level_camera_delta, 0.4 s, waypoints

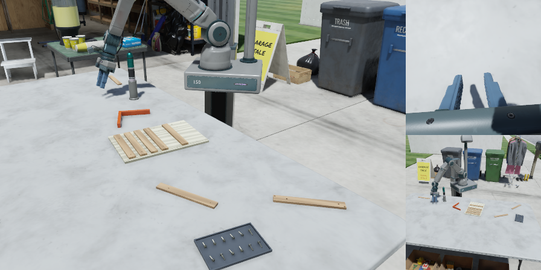R -489 488 1526, -31 92 -25, -64 0 77, 31. Base. Camera 556, 0 44 90, 100 0 0

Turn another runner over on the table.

R511500560498551504504
